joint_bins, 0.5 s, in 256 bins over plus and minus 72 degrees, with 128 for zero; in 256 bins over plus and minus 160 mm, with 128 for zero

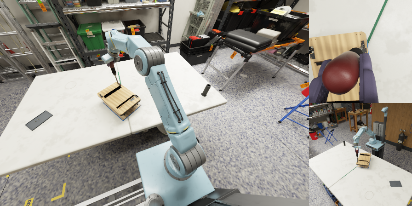R joints -8 46 15 55 -18 61 146, 762 207 301, 41 27 -87, 56 -83 1, 34. Torso joints 477. Base. Camera 11 159 698, 59 -21 -78, -34 -94 0

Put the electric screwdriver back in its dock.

128 128 128 126 127 130 127 91 128 128 128 128
